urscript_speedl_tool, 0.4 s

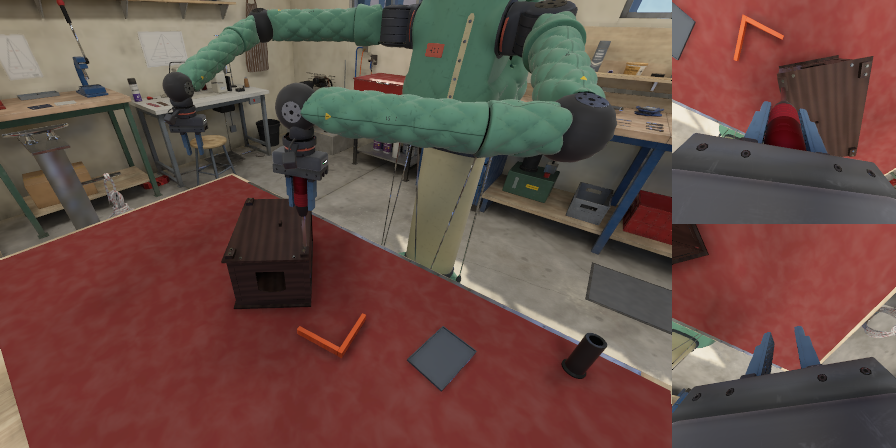R -492 393 1028, 0 100 0, -100 0 -8, 30. L -75 353 606, -2 100 -3, -94 0 35, 37. Base. Camera 1434, 1 56 83, 100 -1 0

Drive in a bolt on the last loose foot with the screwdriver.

speedl(in_tool([0.000, 0.000, 0.000, 0.00, 0.00, 0.00]), a=5) # right
rq_move(185) # right
speedl(in_tool([-0.006, 0.003, 0.000, 0.00, 0.00, 0.00]), a=5) # left
rq_move(255) # left
set_base([0.000, 0.000, 0.000])
